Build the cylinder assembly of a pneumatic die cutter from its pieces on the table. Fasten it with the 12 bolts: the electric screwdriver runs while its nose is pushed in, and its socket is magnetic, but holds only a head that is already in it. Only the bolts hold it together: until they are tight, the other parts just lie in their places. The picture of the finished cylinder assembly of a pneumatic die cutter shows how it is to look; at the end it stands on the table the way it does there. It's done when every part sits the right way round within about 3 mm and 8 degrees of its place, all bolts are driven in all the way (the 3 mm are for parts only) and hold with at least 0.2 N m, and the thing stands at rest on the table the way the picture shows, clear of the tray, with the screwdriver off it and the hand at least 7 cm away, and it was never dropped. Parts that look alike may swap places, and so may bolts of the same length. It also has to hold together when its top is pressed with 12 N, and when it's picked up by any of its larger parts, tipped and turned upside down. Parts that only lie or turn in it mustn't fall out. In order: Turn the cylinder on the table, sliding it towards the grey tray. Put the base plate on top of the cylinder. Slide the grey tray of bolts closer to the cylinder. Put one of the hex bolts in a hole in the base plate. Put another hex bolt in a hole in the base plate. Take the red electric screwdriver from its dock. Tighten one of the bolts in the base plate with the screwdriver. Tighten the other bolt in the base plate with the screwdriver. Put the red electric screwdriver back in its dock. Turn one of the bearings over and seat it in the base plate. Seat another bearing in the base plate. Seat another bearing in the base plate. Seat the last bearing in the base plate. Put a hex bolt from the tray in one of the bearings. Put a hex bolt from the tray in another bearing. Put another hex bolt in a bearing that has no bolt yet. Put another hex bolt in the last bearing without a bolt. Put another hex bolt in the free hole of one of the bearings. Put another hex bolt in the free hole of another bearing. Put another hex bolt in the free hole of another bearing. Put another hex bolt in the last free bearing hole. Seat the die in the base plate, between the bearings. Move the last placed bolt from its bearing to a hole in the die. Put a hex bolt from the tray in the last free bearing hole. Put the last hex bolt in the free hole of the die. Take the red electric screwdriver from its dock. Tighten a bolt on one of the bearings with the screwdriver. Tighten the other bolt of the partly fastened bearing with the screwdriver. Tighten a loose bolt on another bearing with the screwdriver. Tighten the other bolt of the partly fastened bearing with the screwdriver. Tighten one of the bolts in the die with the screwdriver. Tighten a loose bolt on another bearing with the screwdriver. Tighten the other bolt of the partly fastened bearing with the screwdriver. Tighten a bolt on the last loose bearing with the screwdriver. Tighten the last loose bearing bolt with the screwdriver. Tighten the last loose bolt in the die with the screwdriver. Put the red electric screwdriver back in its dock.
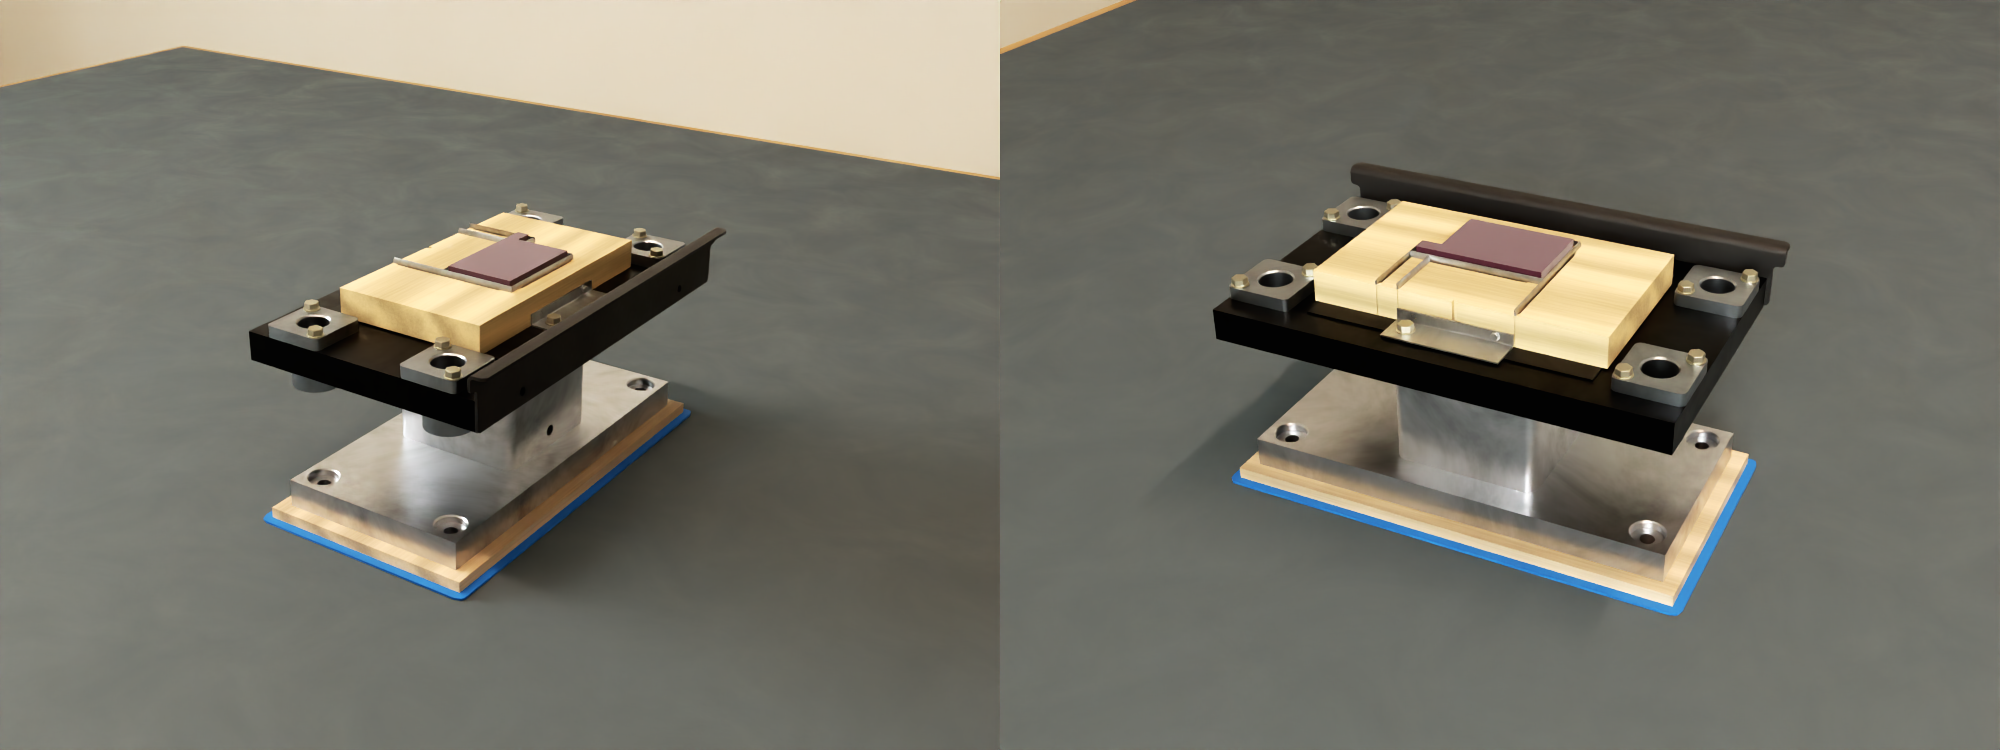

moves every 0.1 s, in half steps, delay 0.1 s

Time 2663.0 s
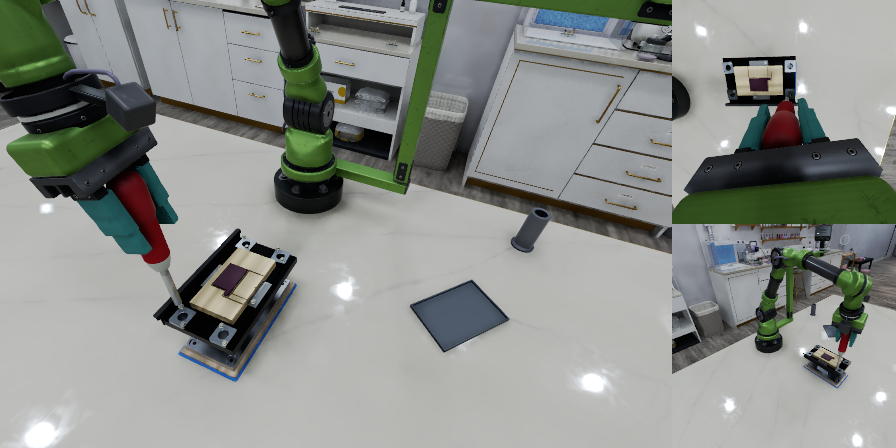C542 R455566314524597496479501402038e478502384

hold
hold
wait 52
R500502500
R500508500
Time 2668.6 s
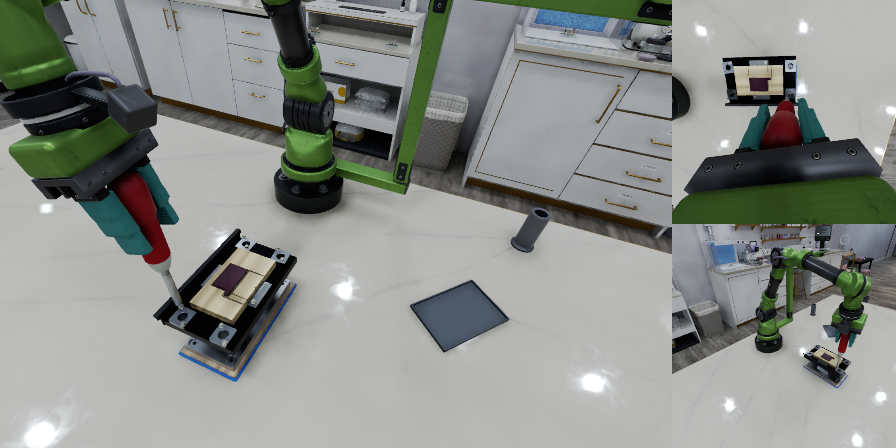C542 R455567314524597496479501402038e478502385

R502512500
R500512500
R500512500
R500512500
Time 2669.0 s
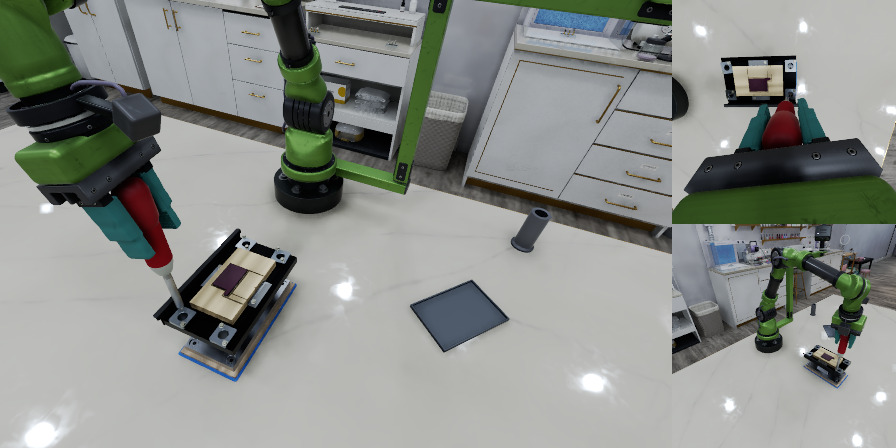C542 R455568314523597496479501402038e478502384

R500510500
hold
R502510500
hold
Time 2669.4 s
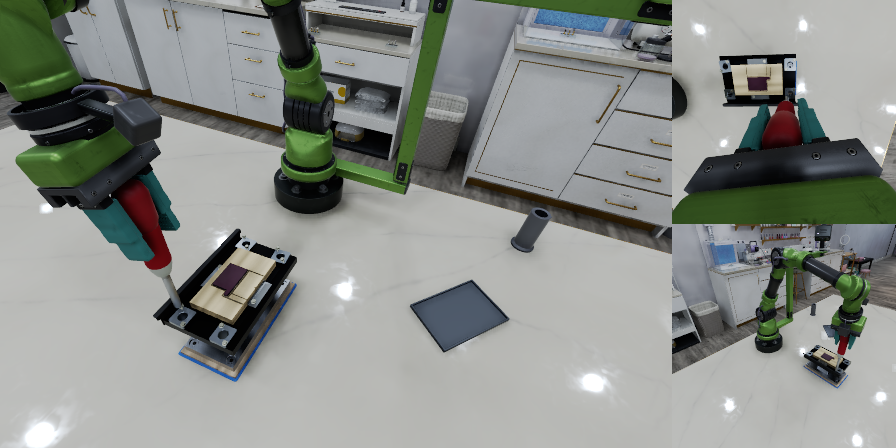C542 R455569314523597496479501402038e478502384

hold
R502510498
hold
R500508500
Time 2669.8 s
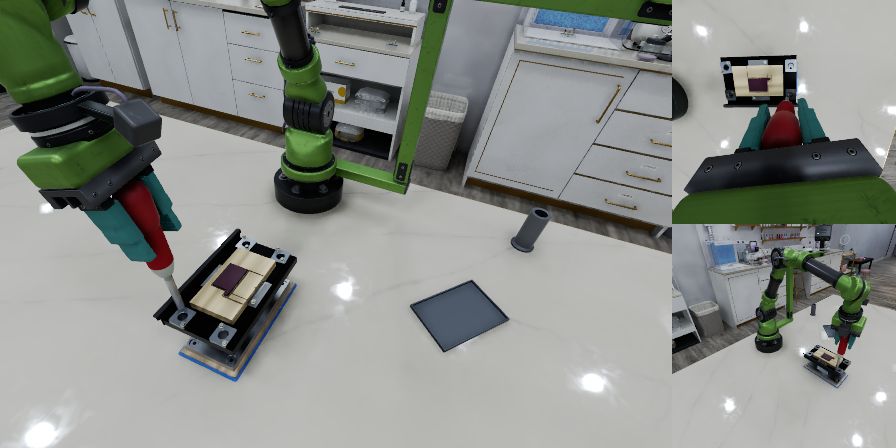C542 R455570314524597496479501402038e478502384

hold
R500510500
hold
hold
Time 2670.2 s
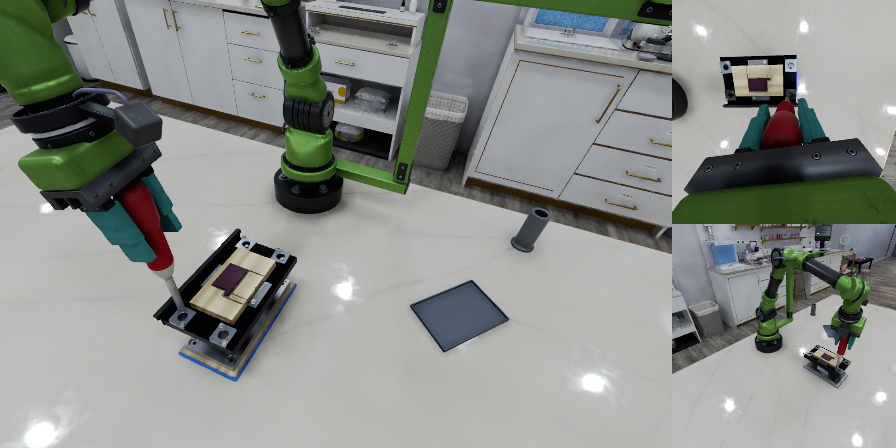C542 R455570314524597496479501402038e478502384

hold
R500510500
hold
hold
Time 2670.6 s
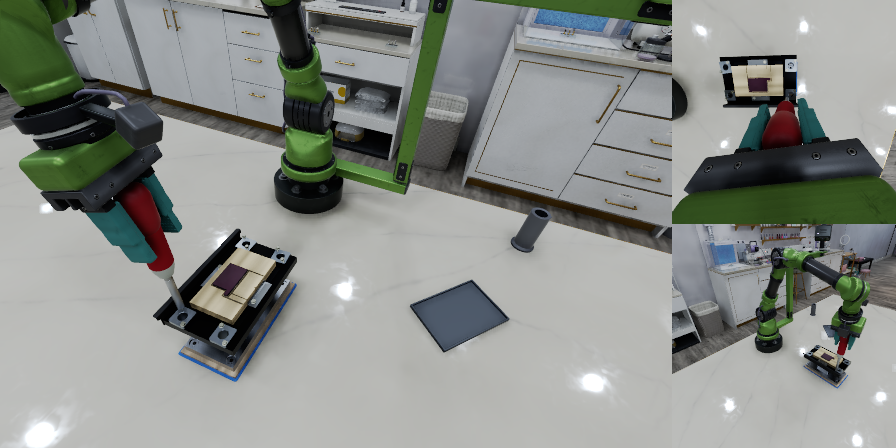C542 R455570314523597496479501402038e478502384

hold
hold
hold
hold
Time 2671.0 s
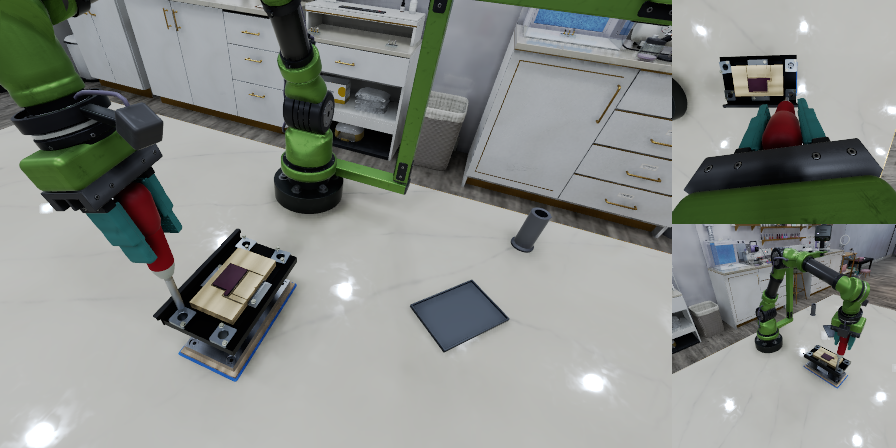C542 R455570314524597496479501402038e478502384

hold
hold
R500510500
hold
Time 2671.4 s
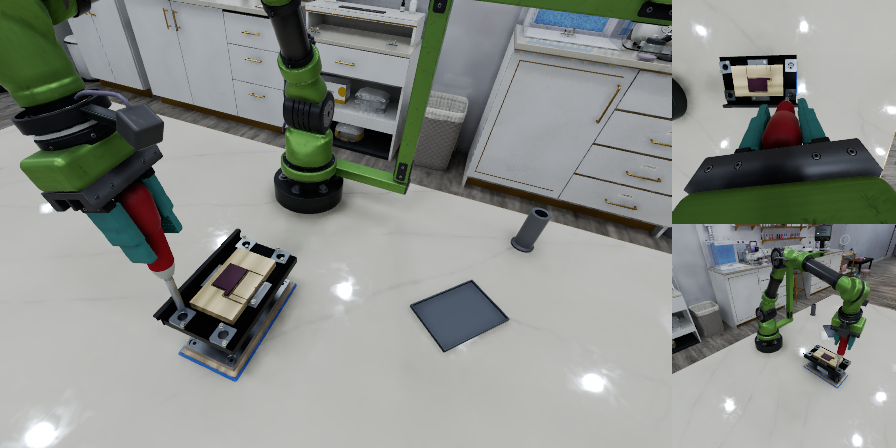C542 R455570314523597496479501402038e478502384

R500510500
hold
R500510500
R500512500
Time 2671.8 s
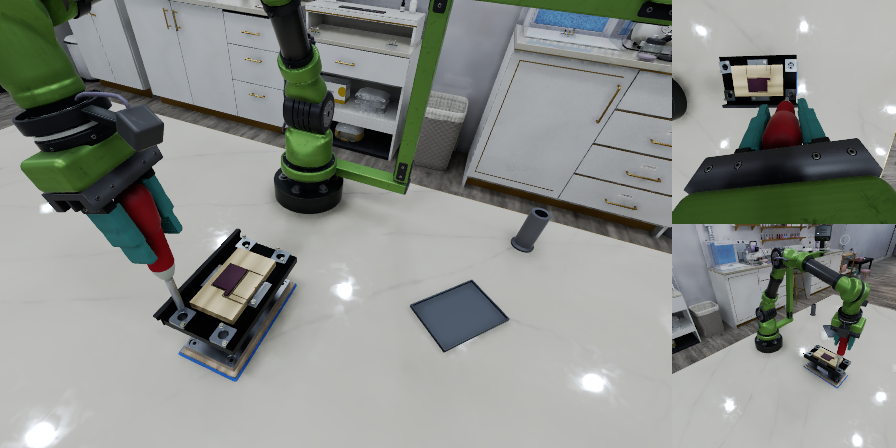C542 R455570314524597496479501402038e478502384

hold
hold
R500510500
hold
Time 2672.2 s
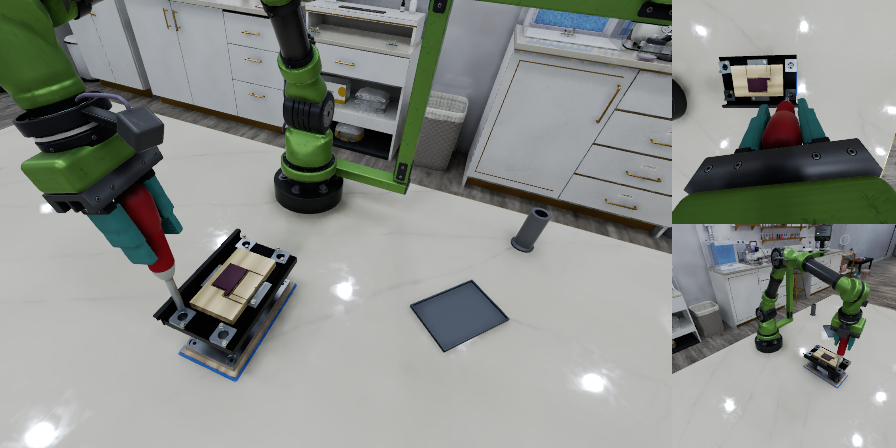C542 R455571314523597496479501402038e478502384

hold
R500510500
R500512500
hold
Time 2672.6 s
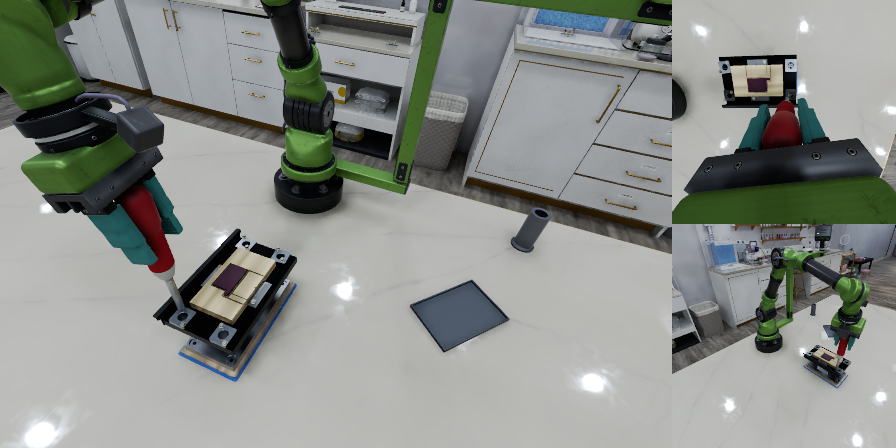C542 R455571314524597496479501402038e478502384

R500510500
hold
hold
R500510500
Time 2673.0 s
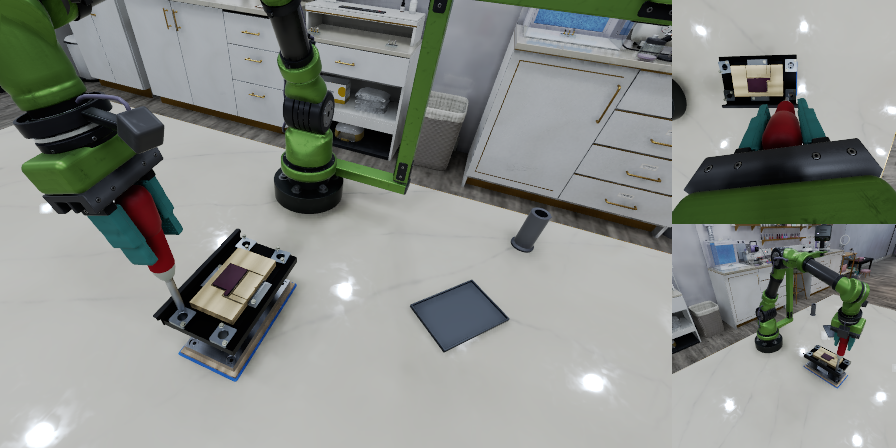C542 R455571314524597496479501402038e478502384

R500512500
hold
hold
hold
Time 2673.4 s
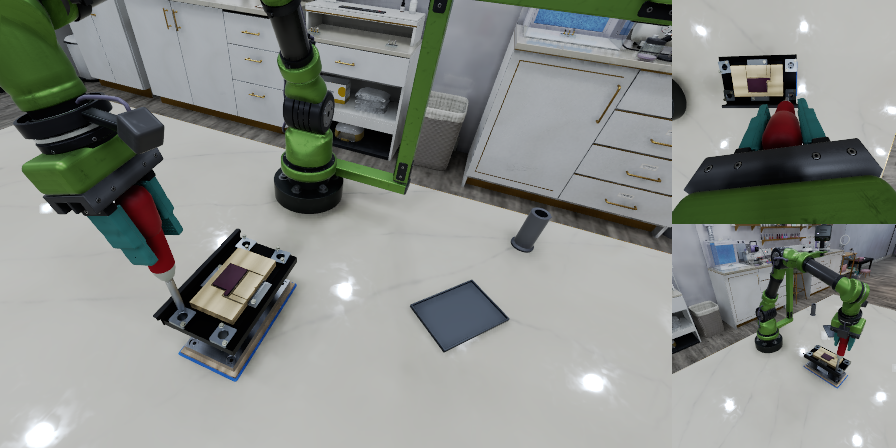C542 R455571314524597496479501402038e478502384

hold
hold
hold
hold
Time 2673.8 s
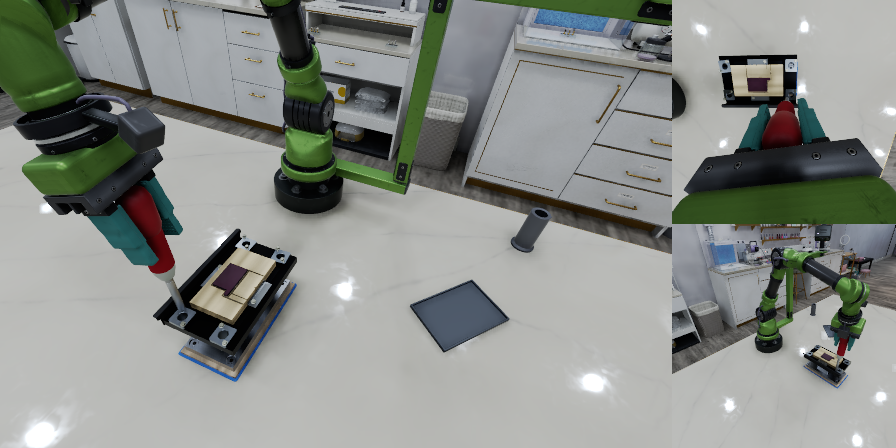C542 R455571314524597496479501402038e478502384

hold
hold
hold
hold
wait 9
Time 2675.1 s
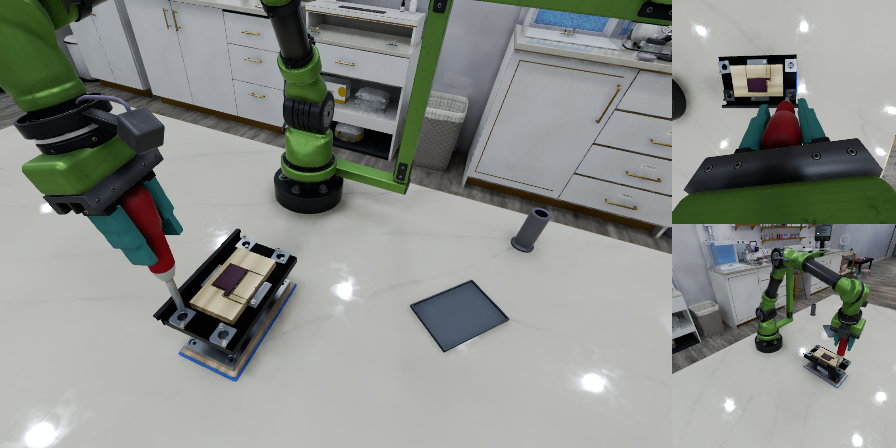C542 R455571314524597496479501402038e478502384

hold
hold
hold
hold
hold
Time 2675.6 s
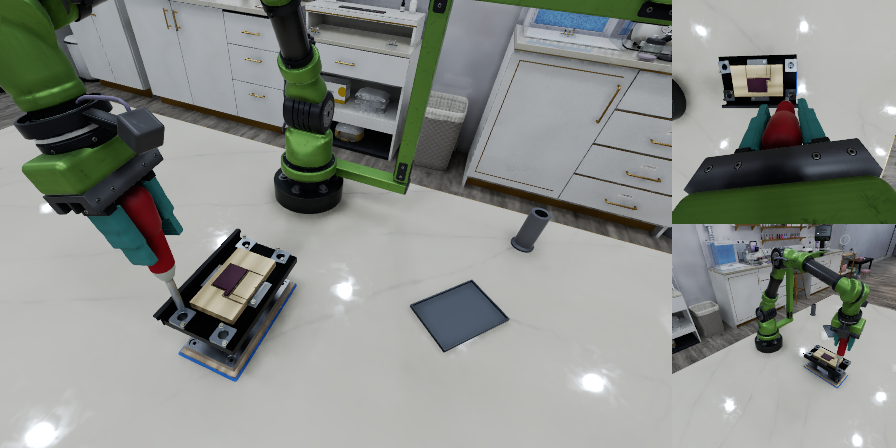C542 R455571314524597496479501402038e478502384

hold
hold
hold
hold
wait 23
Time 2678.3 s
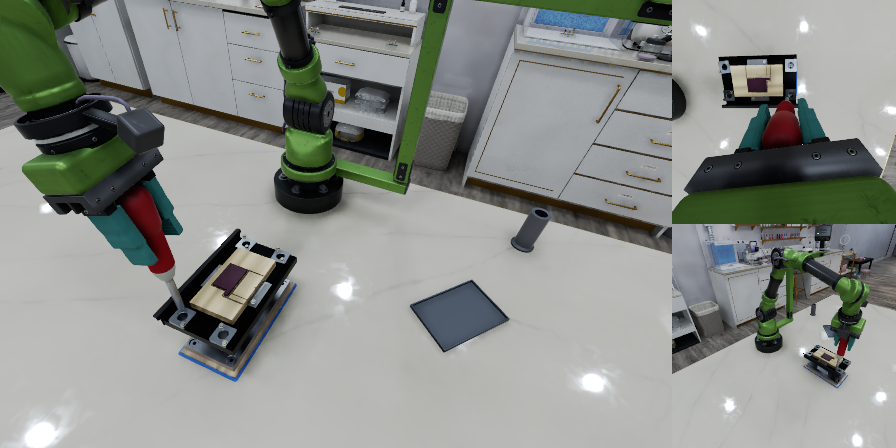C542 R455571314524597496479501402038e478502384

hold
hold
hold
hold
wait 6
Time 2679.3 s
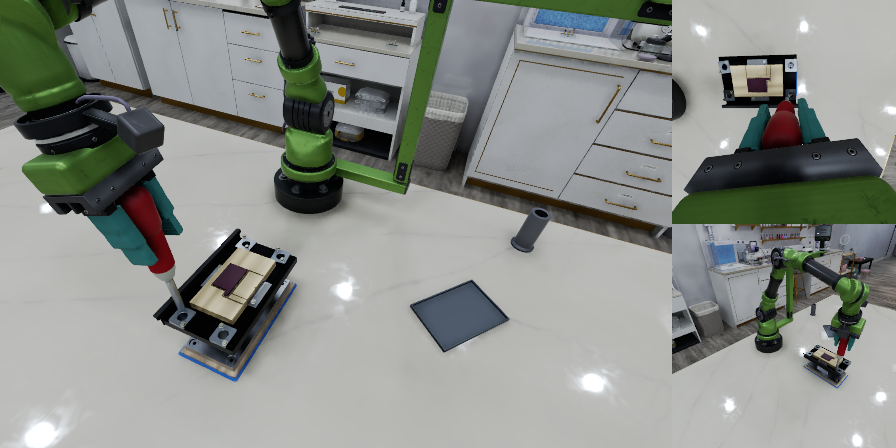C542 R455571314524597496479501402038e478502384

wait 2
R500498498
R502478498
R510468514
R518462540
R524476563
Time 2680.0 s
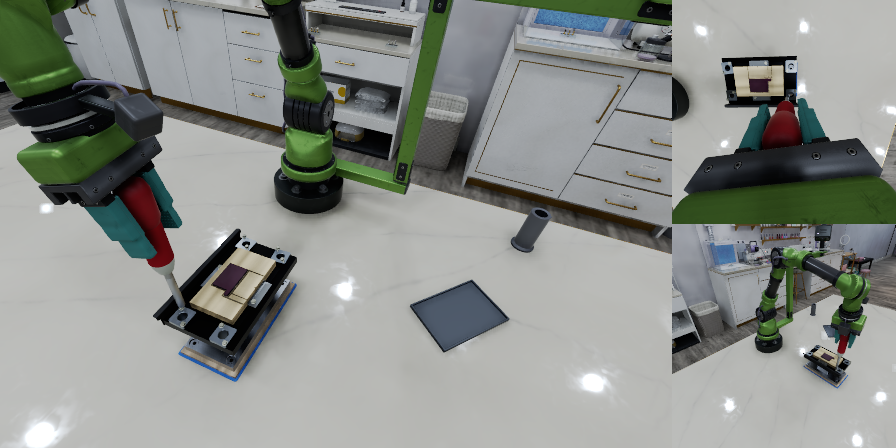C542 R456567315524597495479501402038e478501386

R530492576
R527502569500500498500
R520504550
R511506528
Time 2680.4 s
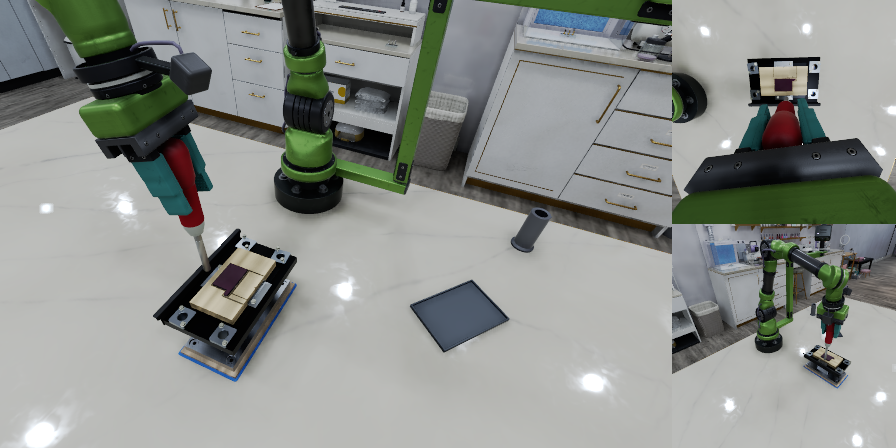C542 R462565329524597495479500402038e484496400

R504510513
R501510504
R500506502
R498504500
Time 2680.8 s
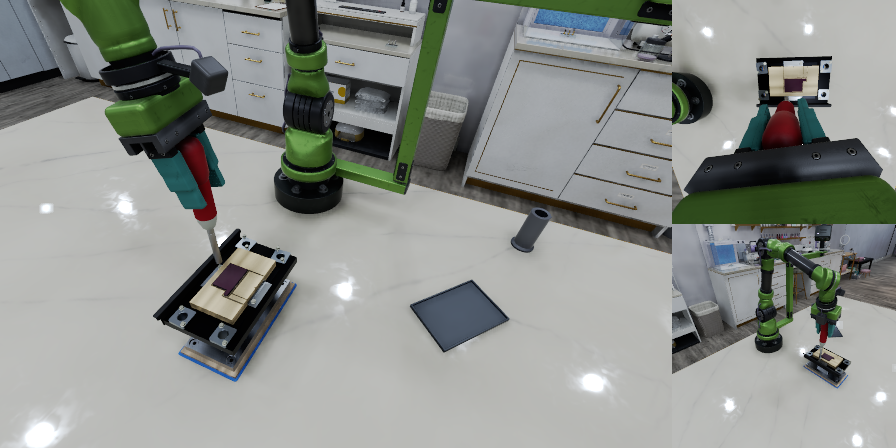C542 R463567333524597495479501402038e485495403

R498502500
hold
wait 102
R500500500
R502504500
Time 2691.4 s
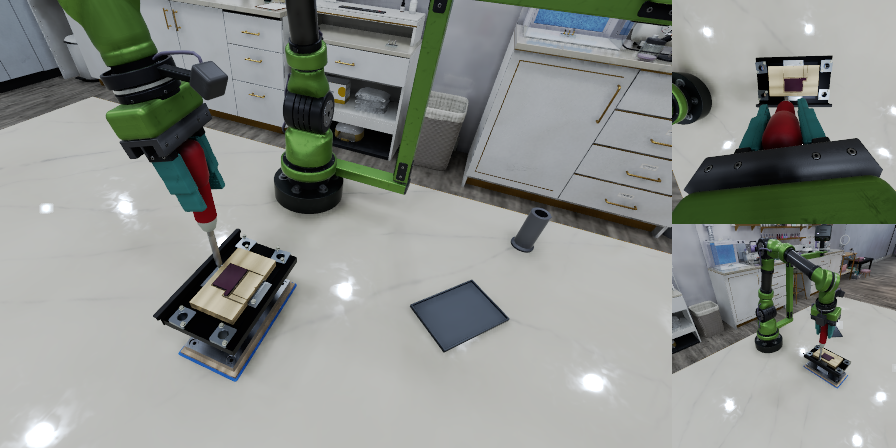C542 R463568333524597495479501402038e485495403

R502508502
R502510502
R500510500
R500512500
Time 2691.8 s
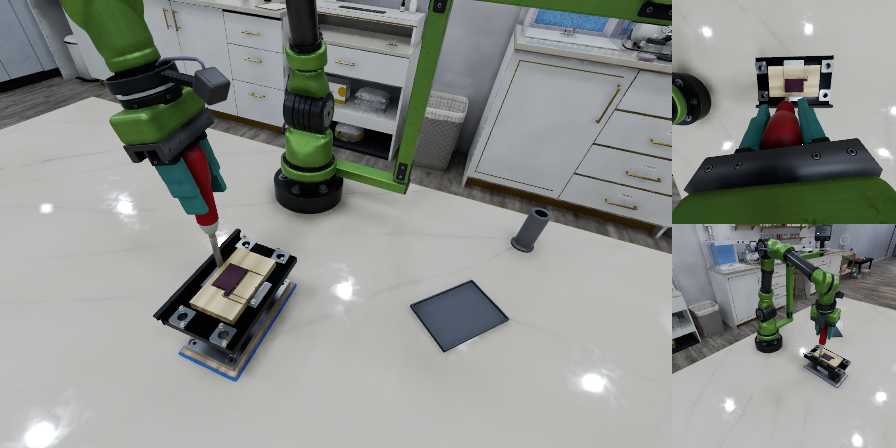C542 R463569333524597495479500402038e485495403

hold
R500508500
R498508498
R498508498
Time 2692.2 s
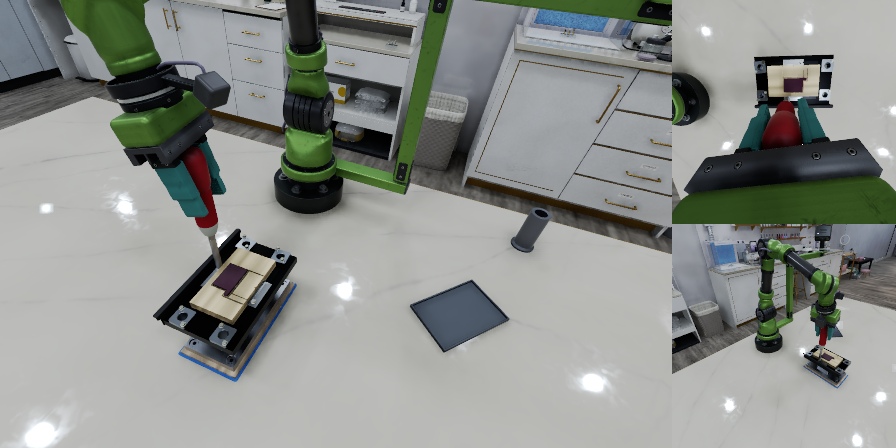C542 R463570333524597495479500402038e485495403

R498510500
hold
R502508500
hold
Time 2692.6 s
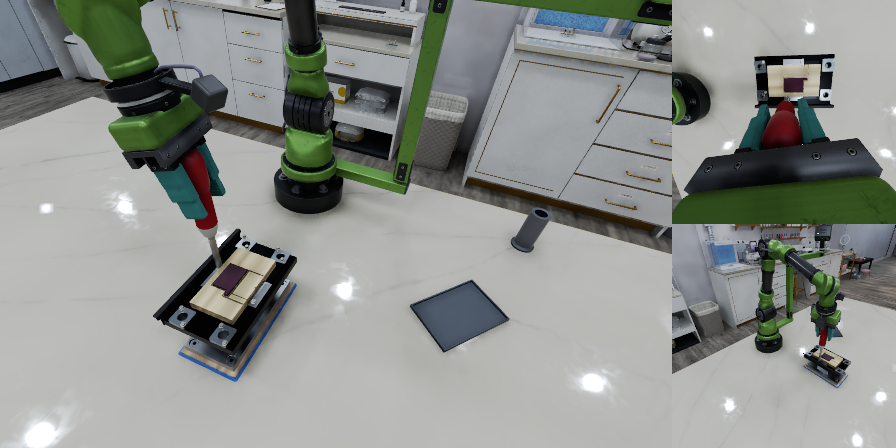C542 R463571333525597496479501402038e484495402

R502508500
R500510500
hold
hold
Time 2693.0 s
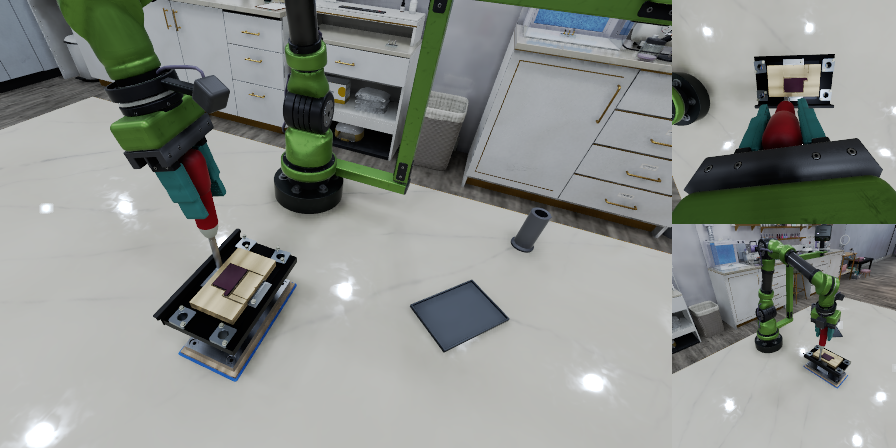C542 R463571333524597496479501402038e485495402

hold
hold
hold
hold
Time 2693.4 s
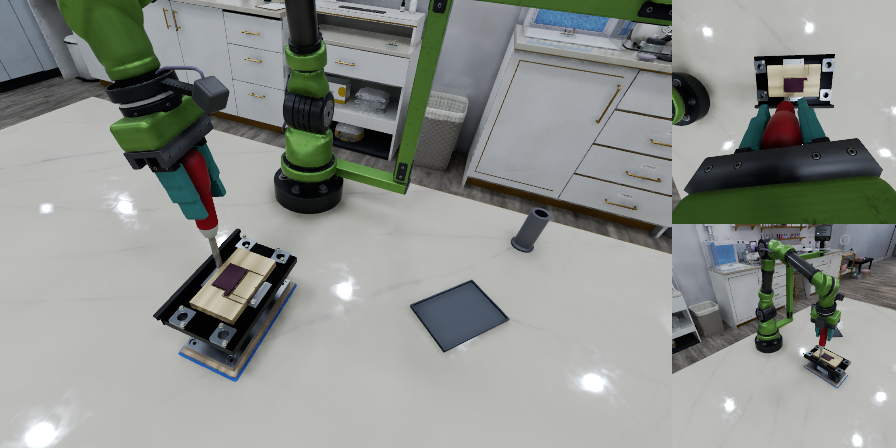C542 R463571333524597496479501402038e485495402

hold
hold
hold
hold
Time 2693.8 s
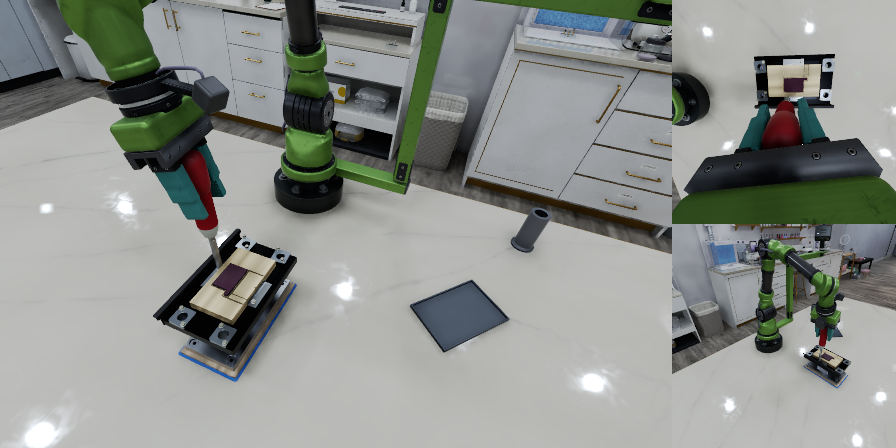C542 R463571333524597496479501402038e485495402

hold
R500508500
hold
R500510500
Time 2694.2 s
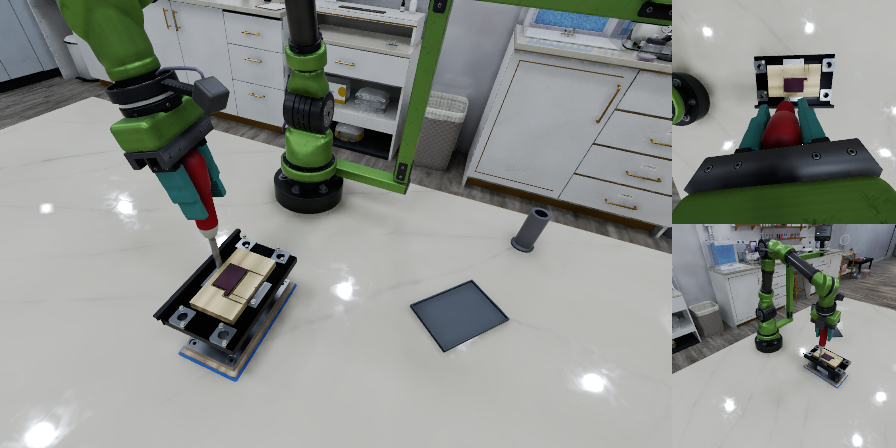C542 R463571333524597496479501402038e485495402

hold
hold
hold
hold
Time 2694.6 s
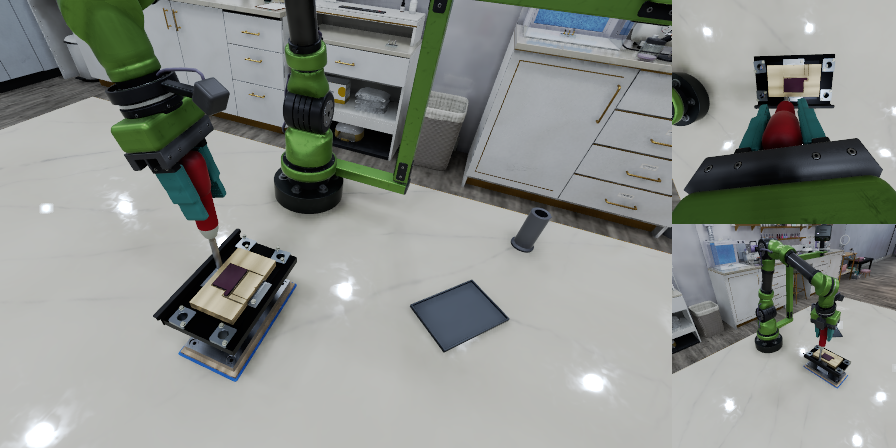C542 R463571333524597496479501402038e484495402

R500510500
hold
hold
hold
